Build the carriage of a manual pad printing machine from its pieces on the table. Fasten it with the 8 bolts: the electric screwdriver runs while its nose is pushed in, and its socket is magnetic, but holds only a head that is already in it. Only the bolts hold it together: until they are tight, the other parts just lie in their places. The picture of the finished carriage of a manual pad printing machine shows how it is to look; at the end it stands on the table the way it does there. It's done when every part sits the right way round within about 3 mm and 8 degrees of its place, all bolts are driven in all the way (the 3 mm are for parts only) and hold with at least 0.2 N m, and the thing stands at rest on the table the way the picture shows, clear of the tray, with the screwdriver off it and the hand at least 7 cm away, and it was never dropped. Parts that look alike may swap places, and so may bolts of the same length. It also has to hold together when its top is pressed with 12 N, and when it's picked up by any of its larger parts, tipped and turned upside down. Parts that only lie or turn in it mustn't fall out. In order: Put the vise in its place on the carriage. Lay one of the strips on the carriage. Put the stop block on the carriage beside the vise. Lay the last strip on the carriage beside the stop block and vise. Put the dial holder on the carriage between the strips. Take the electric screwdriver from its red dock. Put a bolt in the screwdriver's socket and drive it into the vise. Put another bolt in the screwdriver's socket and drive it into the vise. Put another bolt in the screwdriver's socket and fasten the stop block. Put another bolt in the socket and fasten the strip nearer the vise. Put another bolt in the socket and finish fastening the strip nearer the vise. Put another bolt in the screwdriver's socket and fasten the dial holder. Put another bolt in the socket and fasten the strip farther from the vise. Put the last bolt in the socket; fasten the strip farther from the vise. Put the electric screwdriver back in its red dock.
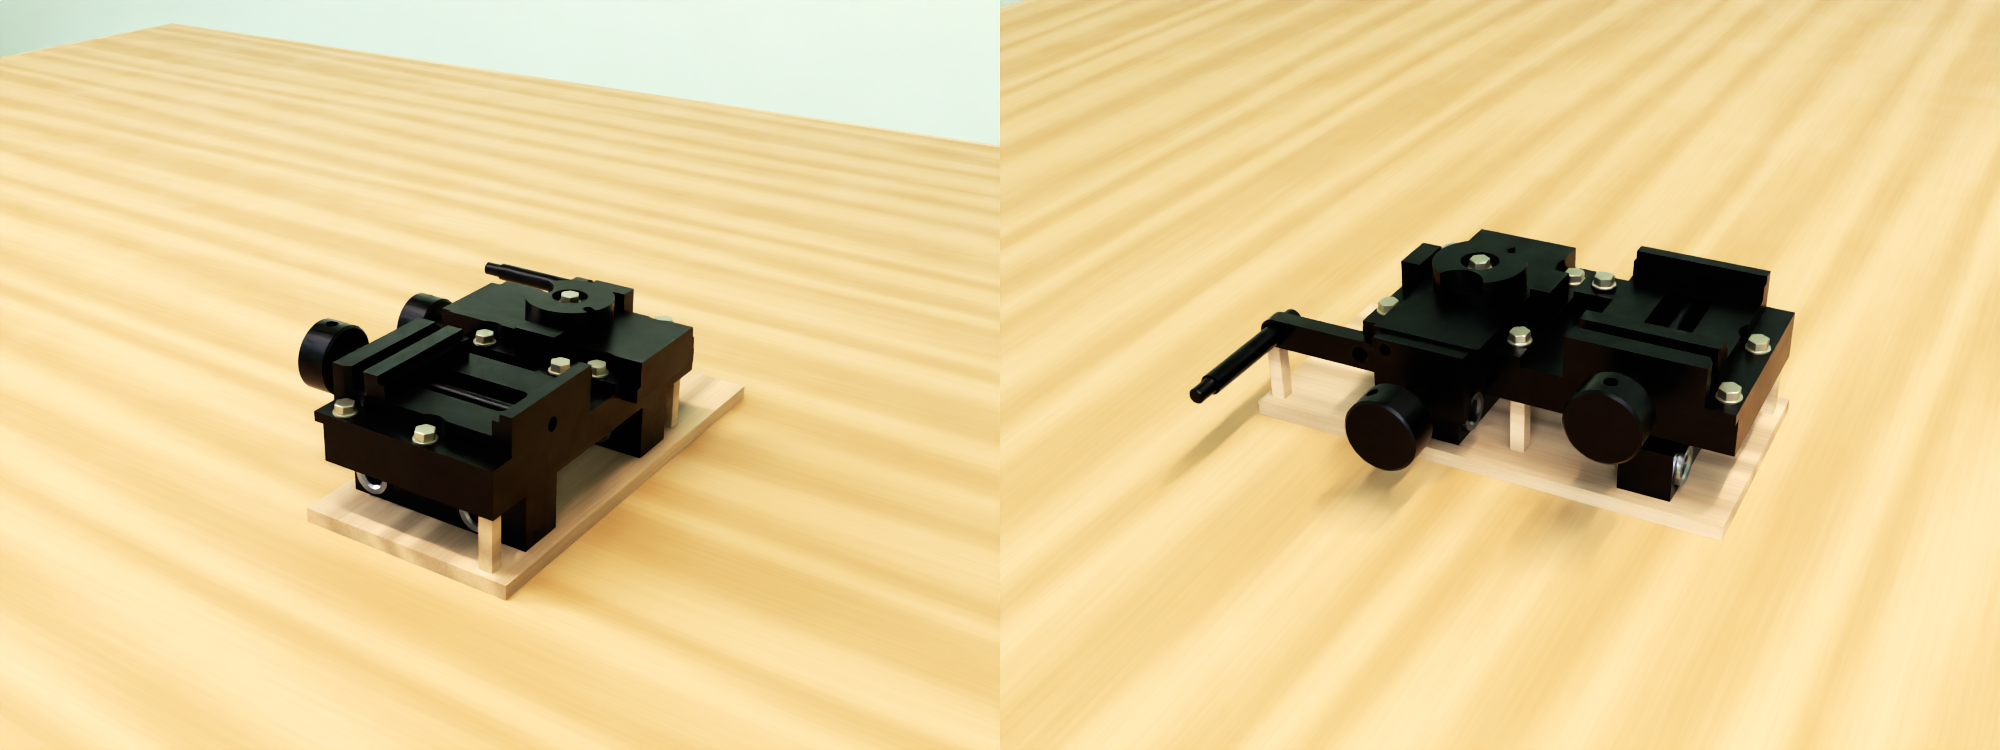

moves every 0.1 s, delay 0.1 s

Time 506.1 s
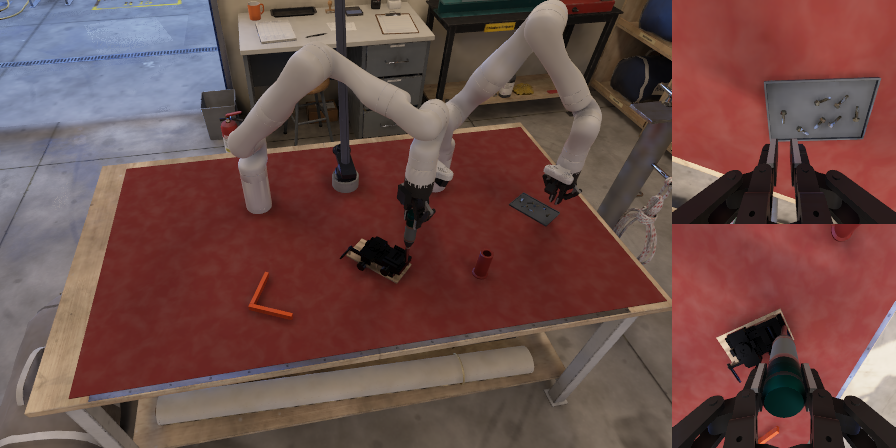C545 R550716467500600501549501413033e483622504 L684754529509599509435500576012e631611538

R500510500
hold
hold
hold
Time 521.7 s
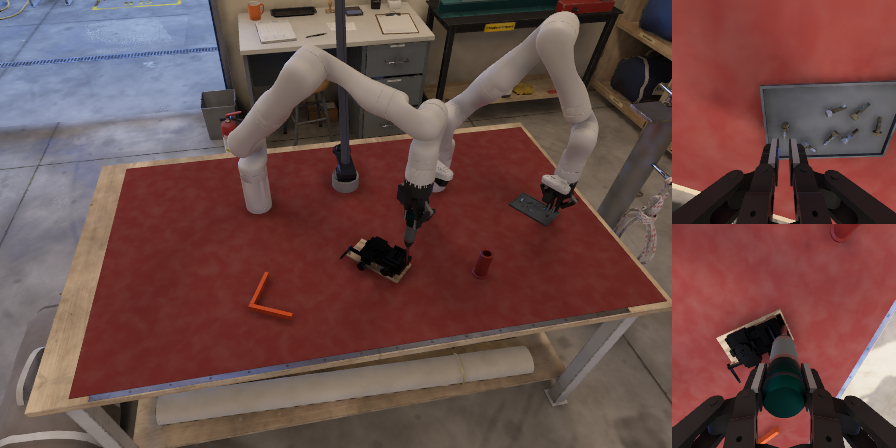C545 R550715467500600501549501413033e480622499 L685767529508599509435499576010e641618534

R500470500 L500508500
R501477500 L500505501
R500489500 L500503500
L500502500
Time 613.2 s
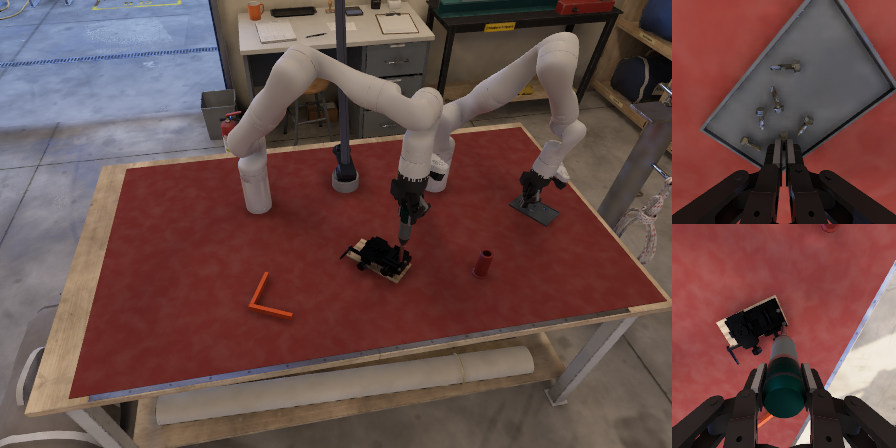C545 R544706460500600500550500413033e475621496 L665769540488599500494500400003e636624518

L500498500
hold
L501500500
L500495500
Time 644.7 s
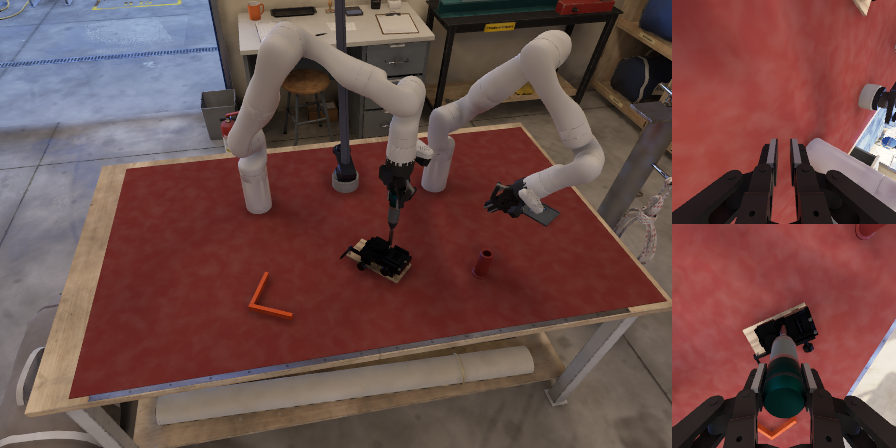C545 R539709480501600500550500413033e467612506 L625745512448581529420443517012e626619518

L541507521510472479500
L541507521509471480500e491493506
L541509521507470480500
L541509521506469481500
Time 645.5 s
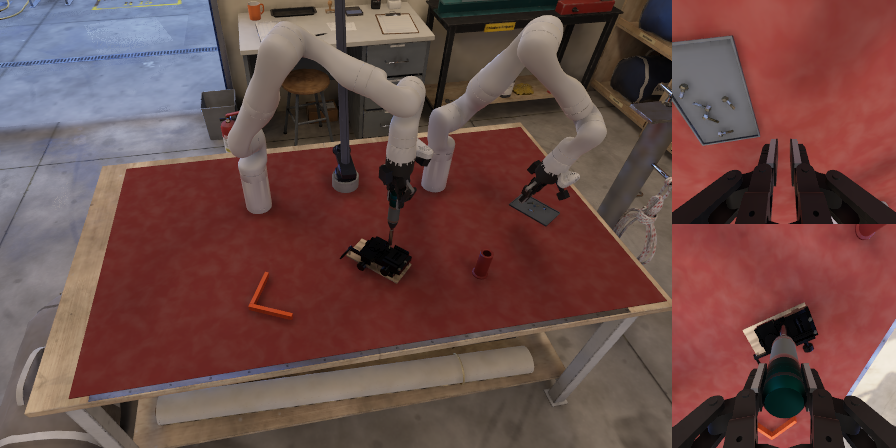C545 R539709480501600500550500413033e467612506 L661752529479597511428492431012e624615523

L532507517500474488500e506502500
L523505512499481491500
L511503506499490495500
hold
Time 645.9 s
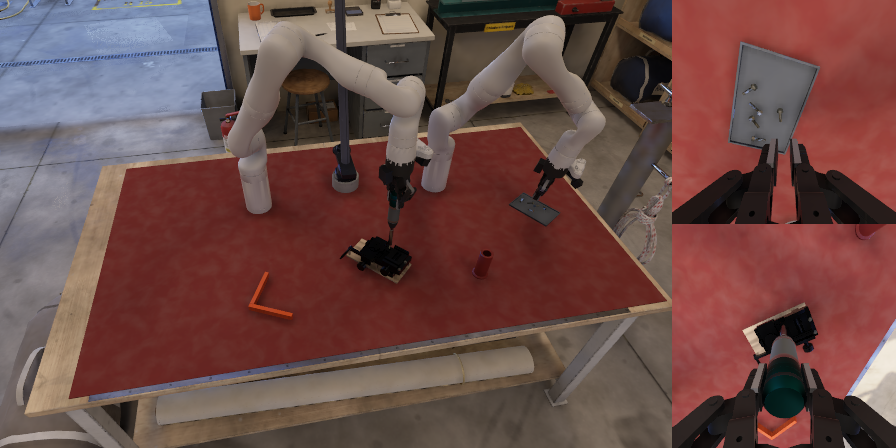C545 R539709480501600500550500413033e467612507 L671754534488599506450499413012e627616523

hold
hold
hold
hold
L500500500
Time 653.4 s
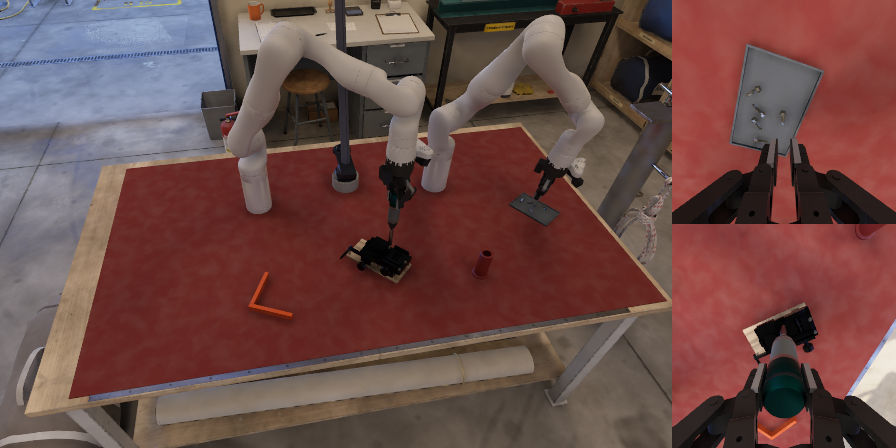C545 R539709480500600500550500413033e467612506 L671754534489599506450499413012e626616524

hold
hold
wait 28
R501500500
R502500500
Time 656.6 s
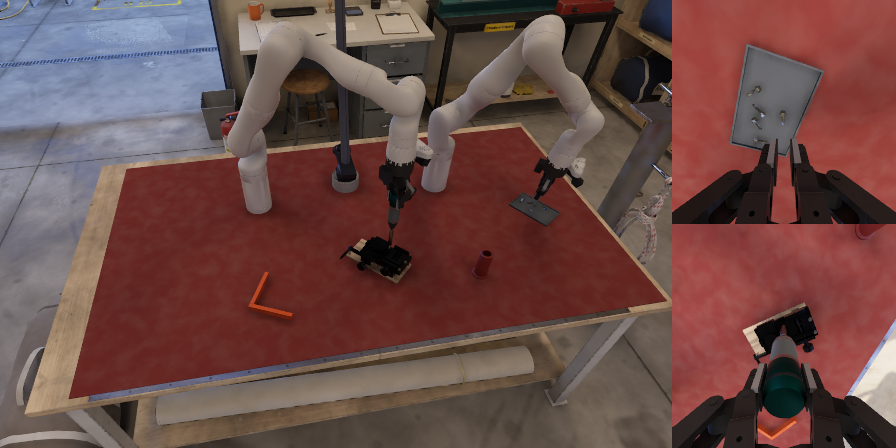C545 R539709480501600500550500413033e467612506 L671754534489599506450499413012e626616524

R501501500
hold
R500501499
R500501499
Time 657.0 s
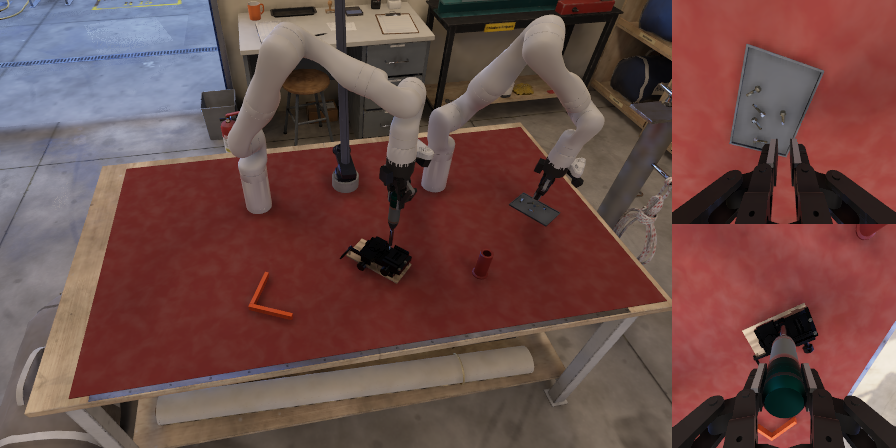C545 R539710480501600500550500413033e467612506 L671754534489599506450499413012e626616524

R500502500
R500502500
hold
hold
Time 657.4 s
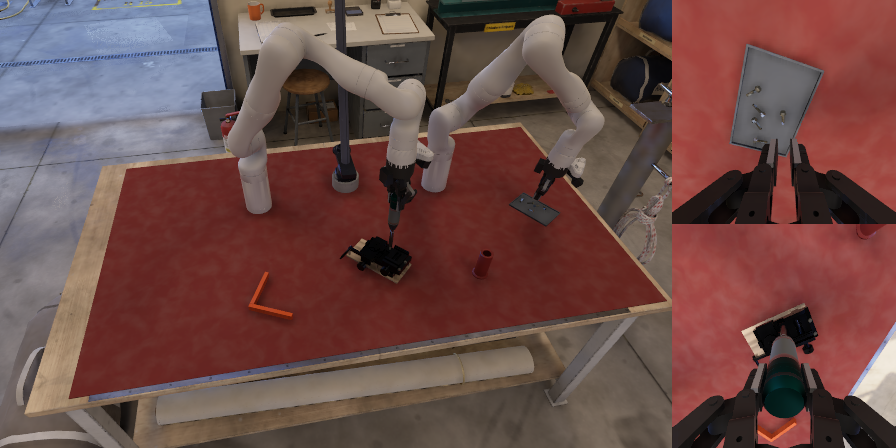C545 R539711479500600500550500413033e468612506 L671754534489599506450499413012e626616524

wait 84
R500500500
R500502501
R500504501
R500504501
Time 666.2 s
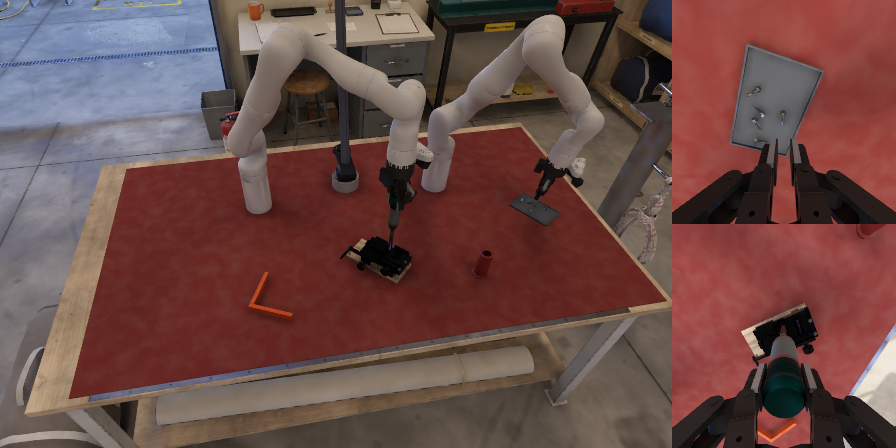C545 R539712480501600500550500413033e468612506 L671754534489599506450499413012e626616524

R499502501
R499502500
R500501500
hold
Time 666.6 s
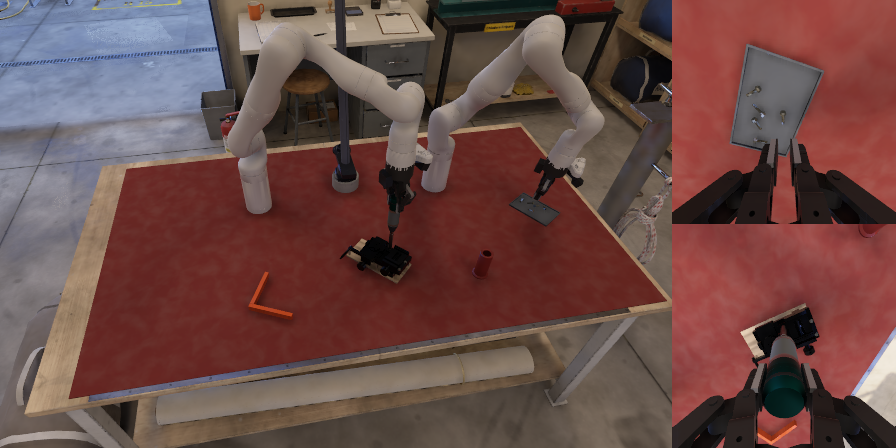C545 R539713480501600500550499413033e468612506 L671754534489599506450499413012e626616524

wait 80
R500500500
R500499500
hold
hold
R500500500
R500501500
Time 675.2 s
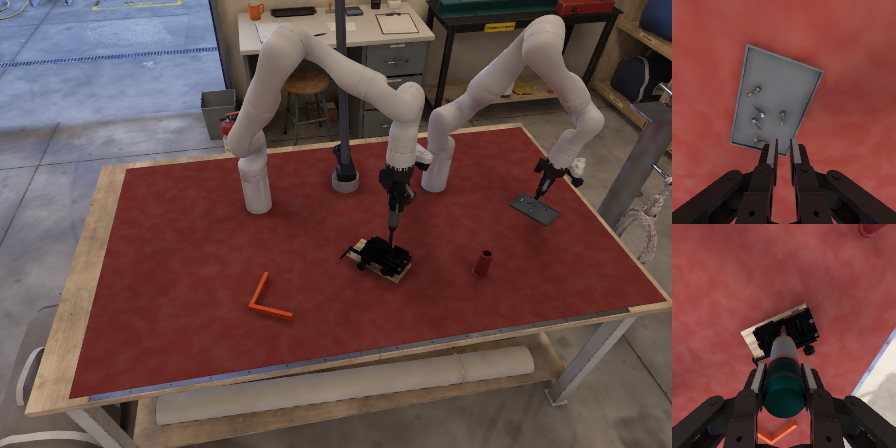C545 R539713480501600500550499413033e468612506 L671754534489599506450499413012e626616524

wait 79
R500502500
R500504500
R500505500
R500505500
R500506500
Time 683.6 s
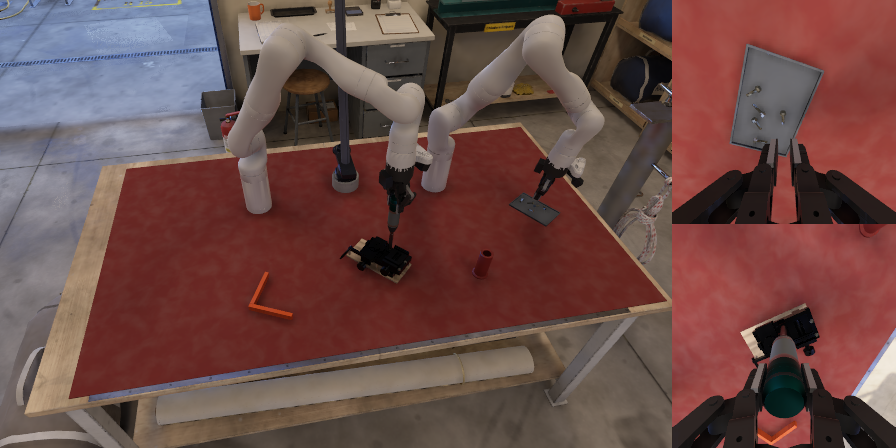C545 R539714480500600500550500413033e468613506 L671754534489599506450499413012e626616524

R500506500
R500506500
hold
R500506500
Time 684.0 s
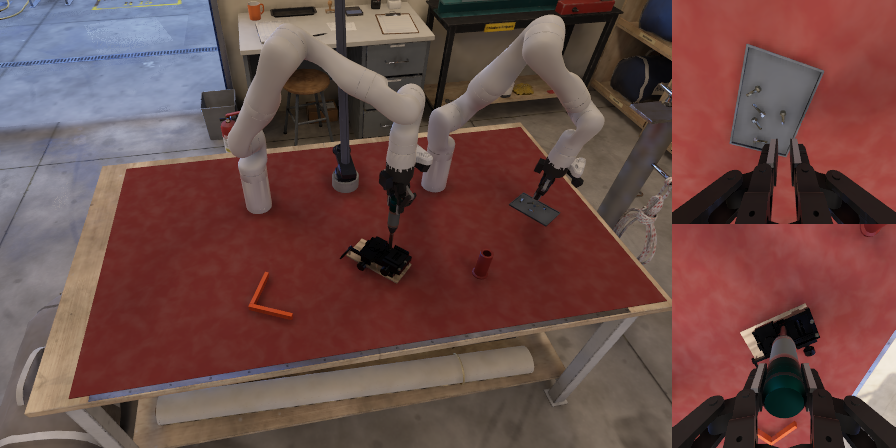C545 R539714480500600500550500413033e468613506 L671754534489599506450499413012e626616524

R499507500
hold
hold
R500507500
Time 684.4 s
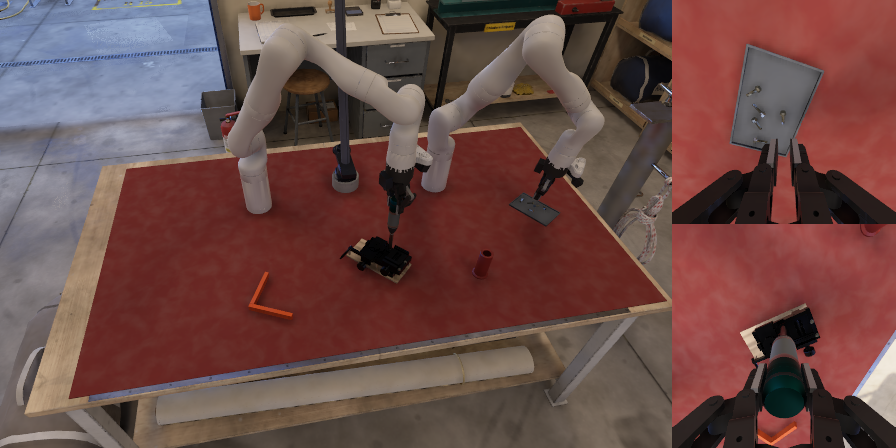C545 R539714480500600500550500413033e468613506 L671754534489599506450499413012e626616524

hold
hold
R499507500
hold
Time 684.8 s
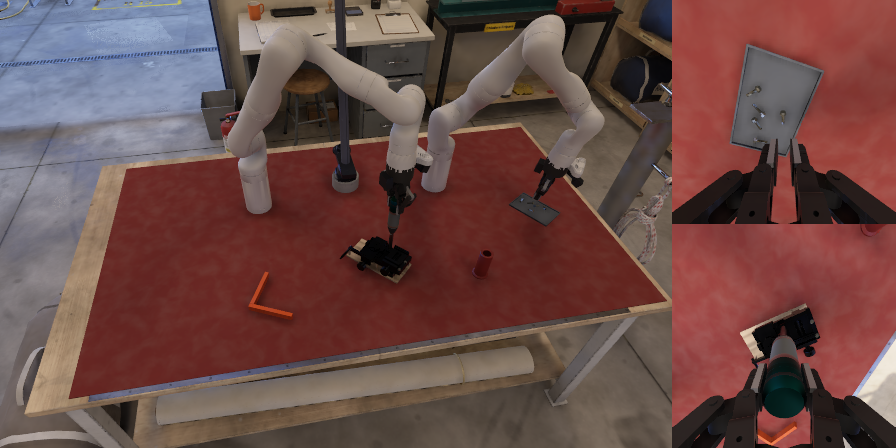C545 R539715480500600500550500413033e468613505 L671754534489599506450499413012e626616524

hold
hold
R500507500
hold
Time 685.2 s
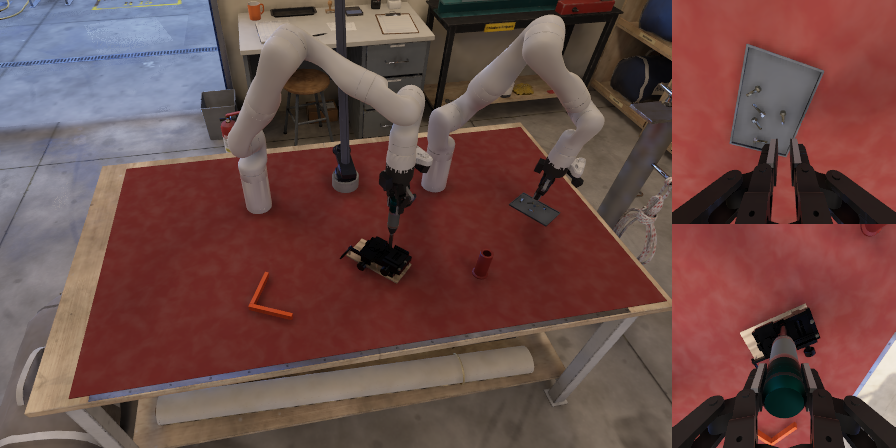C545 R539715480500600500550500413033e468613505 L671754534489599506450499413012e626616524

hold
R499507500
hold
R499507500
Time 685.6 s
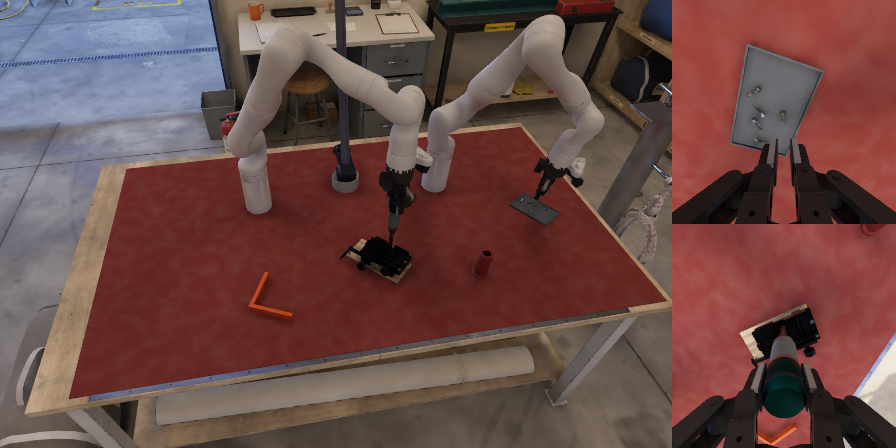C545 R539715480500600500550500413033e468613505 L671754534489599506450499413012e626616524

hold
hold
R500507500
hold
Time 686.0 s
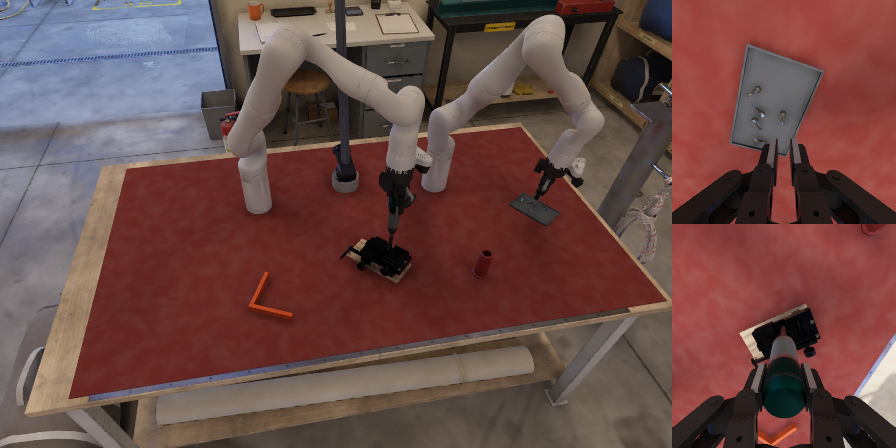C545 R539715480500600500550500413033e468613505 L671754534489599506450499413012e626616524

R500507500
R499507500
hold
R499507500
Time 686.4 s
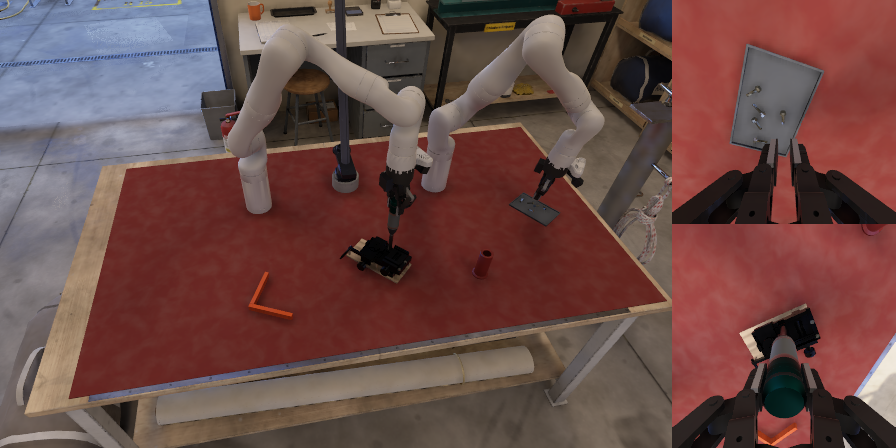C545 R539715480500600500550500413033e468613505 L671754534489599506450499413012e626616524

hold
hold
hold
hold
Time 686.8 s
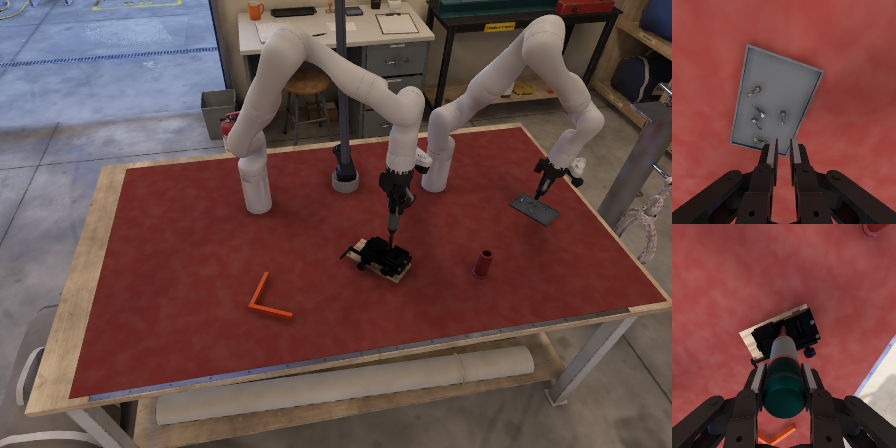C545 R539716480500600500550500413033e468613505 L671754534489599506450499413012e626616524

hold
hold
Re497503492
hold
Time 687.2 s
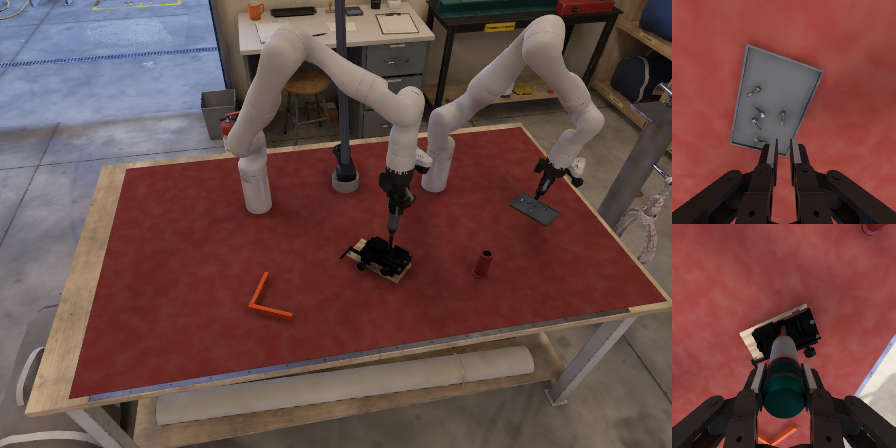C545 R539716480500600500550500413033e468613504 L671754534489599506450499413012e626616524

hold
hold
hold
hold
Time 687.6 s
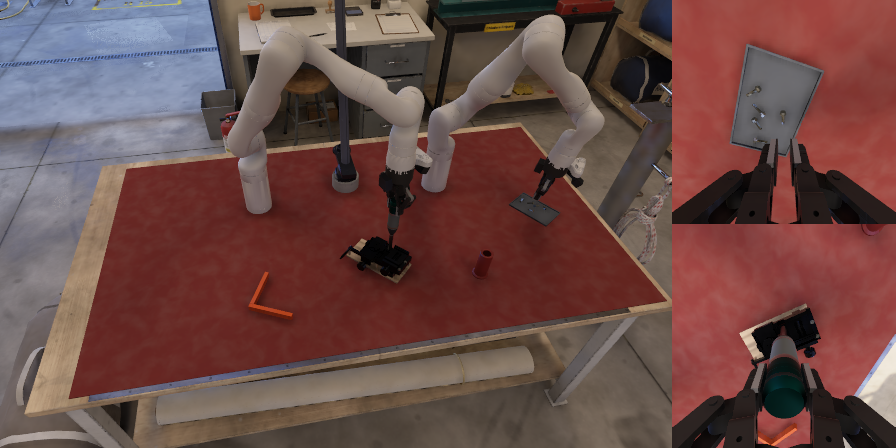C545 R539716480500600500550500413033e468613503 L671754534489599506450499413012e626616524

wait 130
L500502500
R500504500 L499512501
R500501500 L497523502500501500500
R500496500 L496530503
R500491501 L497530503
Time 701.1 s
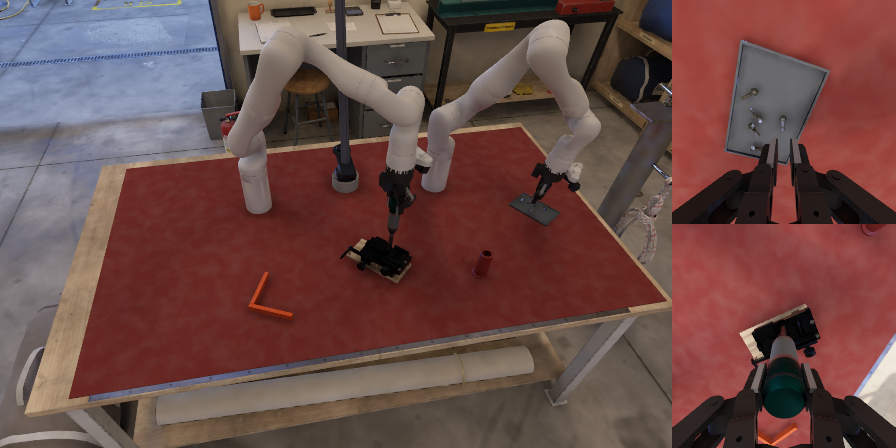C545 R539715480500600500550500413033e467613503 L670762535489599506449499414012e632620521

R500482501 L498522502
R500472501 L499512500
R501473500 L501505499
R500481500 L499504500
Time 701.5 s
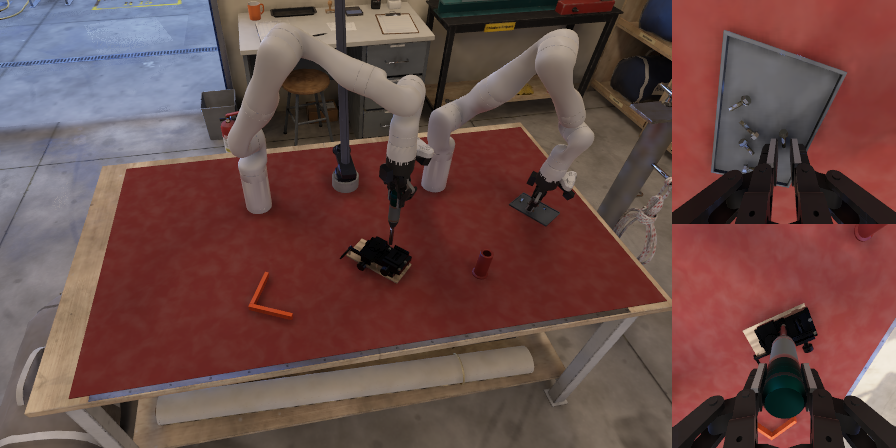C545 R539706480501600500550500413033e466612505 L670769535489599506449499414012e636623520

R500489500 L500502500
L500501500
hold
L501501500500501500494
L501501500500501500494
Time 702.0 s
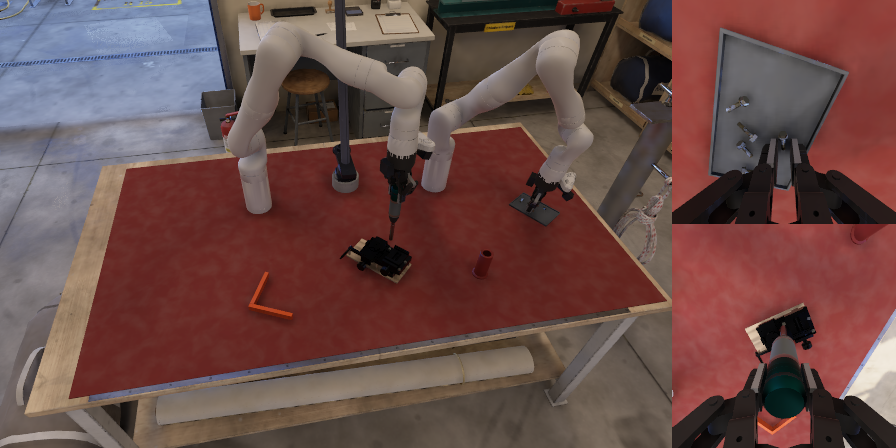C545 R539704480501600500550500413033e466612505 L670769535489599506449499414012e636623520

L501501500500500500494
L500501499500500500495
hold
hold
hold
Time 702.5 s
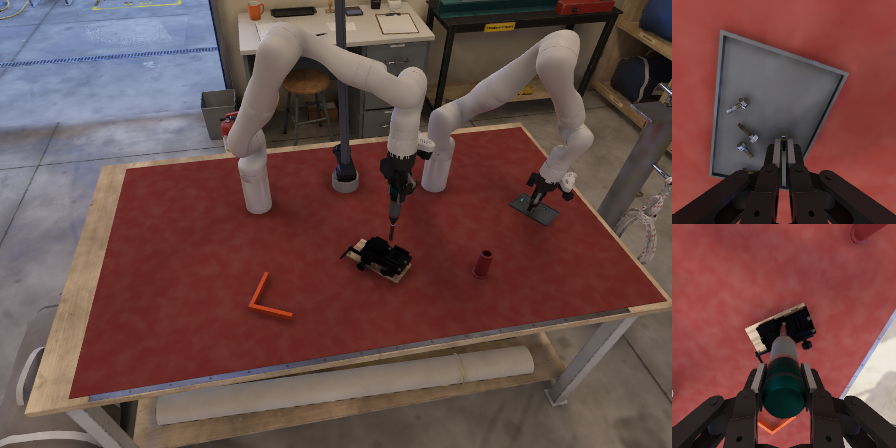C545 R539704480501600500550500413033e466612505 L670769535489599506449499414003e636623520

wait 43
L500499500
L500492500
L500484500
L501480500
L500482500
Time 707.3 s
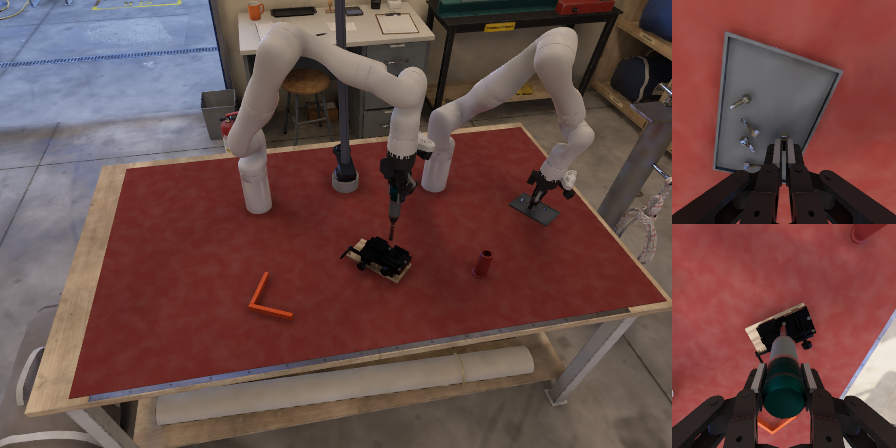C545 R539704480500600500550500413033e466612505 L670765535489599506449499414003e633620522

L501488500
hold
hold
hold
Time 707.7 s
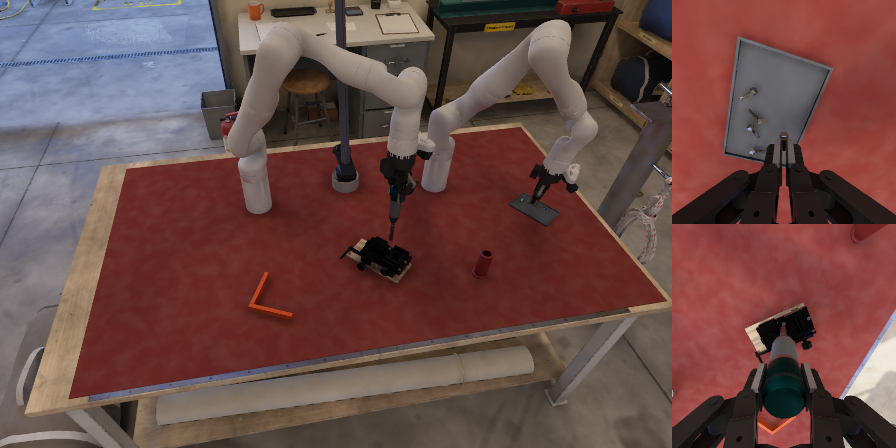C545 R539704480500600500550500413033e466612505 L670761535489599506449499414003e631618523

hold
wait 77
R497493494 L495494497500502501500
R494486484 L489486493499506503500e487494501
R490478471 L478481485498513507500
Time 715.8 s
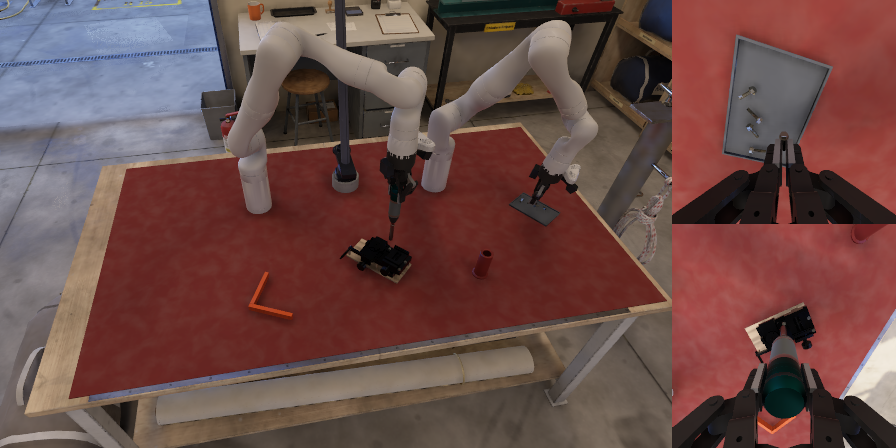C545 R538702478500600500550500413033e465612505 L668759534488599506447498415003e628617523

R487473464 L466483478496520511500
R484471460 L457484473494524513500
R483471460 L455483472493525514500
R487479470 L454482472492525514500
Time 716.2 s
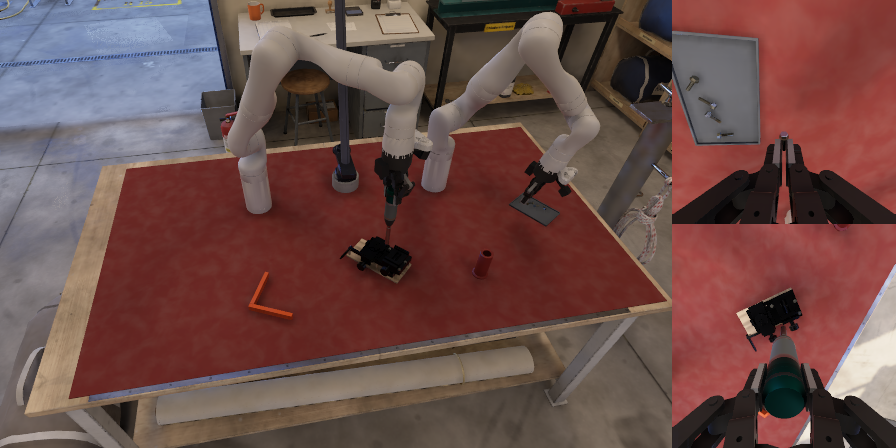C545 R532691463501600500550500413033e463613499 L653752525475597505426484435003e623613526

R494489483 L455482472491525514500
R499497493 L454484471490525514500
R499498496 L454485469488524514500
R499498498 L454486469487523514500
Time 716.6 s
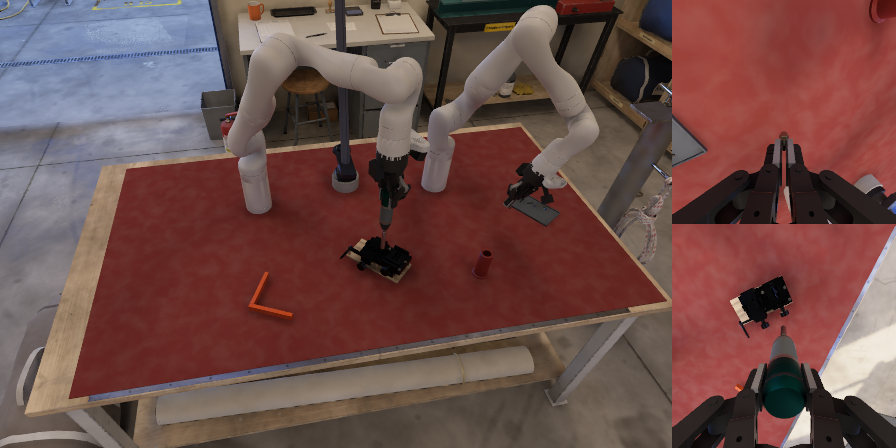C545 R529687456500600500550500413033e463615497 L634745513458591505413462469003e620611529

R499498498 L456486469486523514500e502503496
L455488469485522515500
L454489470484522515500
L454491470482521515500
